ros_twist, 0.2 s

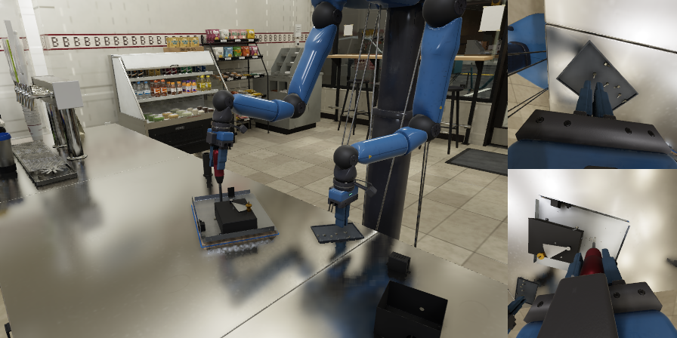R 601 -263 193, 19 0 -98, 0 -100 0, 36. L 389 122 38, 0 0 -100, 100 1 0, 9. Base. Camera 1241 693 597, -61 -72 -35, -76 65 -3

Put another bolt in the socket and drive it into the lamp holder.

right_twist: {linear: {x: 0.000, y: 0.000, z: 0.011}, angular: {x: 0.00, y: 0.00, z: 0.00}}
right_gripper: {position: 0.000}
left_twist: {linear: {x: 0.000, y: 0.000, z: 0.000}, angular: {x: 0.00, y: 0.00, z: 0.00}}
left_gripper: {position: 0.010}
cmd_vel: {linear: {x: 0.000, y: 0.000}, angular: {z: 0.00}}
